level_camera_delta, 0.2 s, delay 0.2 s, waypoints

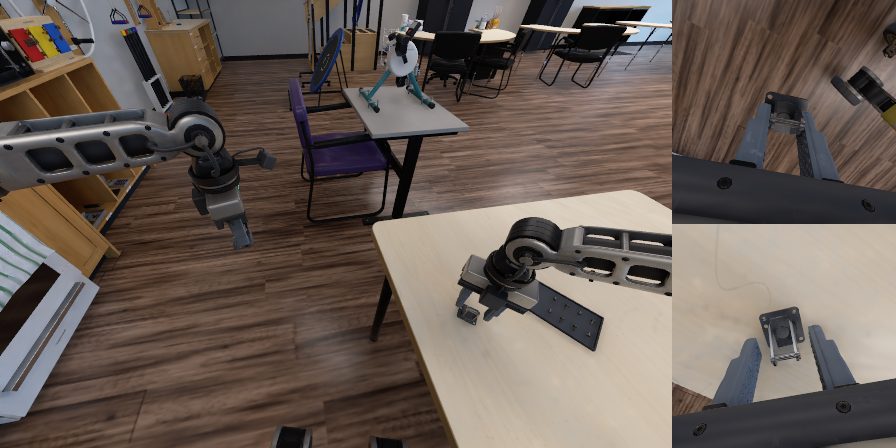R 291 480 232, 0 100 0, 84 0 -55, 45. L -185 344 318, 0 100 1, 41 1 -91, 25. Base. Head 5 45. Camera 515, 0 71 71, 100 0 0

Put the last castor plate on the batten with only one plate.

R500513500500500500500 L500500500500500500475 B499500500
